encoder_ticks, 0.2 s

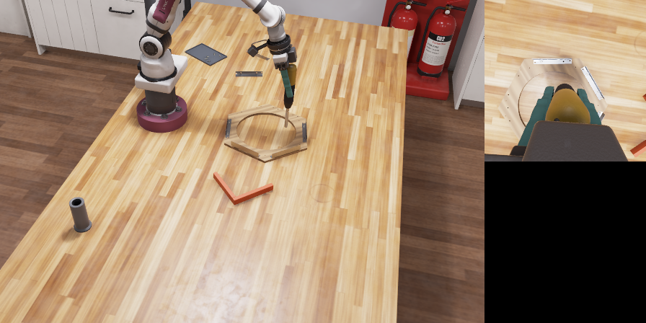R joints 0 17 109 -10 44 -17, 428 2 193, 28 1 -96, 8 -100 1, 30. Camera 603 -1361 1107, -17 73 -66, 97 25 2
2050,2243,3290,1936,2545,1855,30

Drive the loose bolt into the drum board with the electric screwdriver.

1998,2311,3199,1937,2564,1842,0
